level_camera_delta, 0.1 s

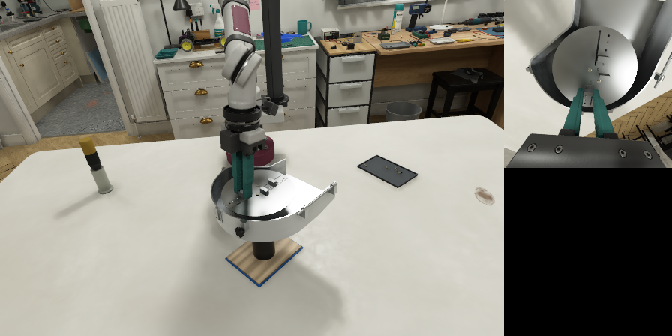R -55 404 526, -9 99 -10, 68 -1 -73, 17. Camera 613, -5 56 83, 100 9 0

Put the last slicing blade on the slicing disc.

R500501499500500500510
